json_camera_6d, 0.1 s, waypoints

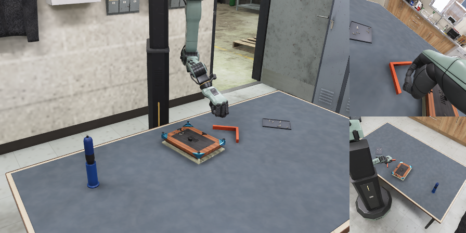R 228 4 1714, 7 90 44, 61 30 -73, 0, tips 22 47 128, 25 63 131, 8 52 84, -14 50 75. Base. Camera 836, 1 -90 -44
{"arm": {"position": [0.228, 0.004, 1.714], "rotation": [0.785, -0.320, 0.530, 0.615, 0.304, -0.727], "gripper": 0.000, "thumb": [0.022, 0.047, 0.128], "index": [0.025, 0.063, 0.131], "middle": [0.008, 0.052, 0.084], "ring": [-0.014, 0.050, 0.075]}, "base": [0.000, 0.000, 0.000]}

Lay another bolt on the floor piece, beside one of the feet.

{"arm": {"position": [0.200, 0.006, 1.704], "rotation": [0.922, -0.210, 0.324, 0.381, 0.359, -0.852], "gripper": 0.000, "thumb": [0.023, 0.049, 0.128], "index": [0.026, 0.061, 0.130], "middle": [0.008, 0.052, 0.084], "ring": [-0.014, 0.050, 0.075]}, "base": [0.000, 0.000, 0.000]}
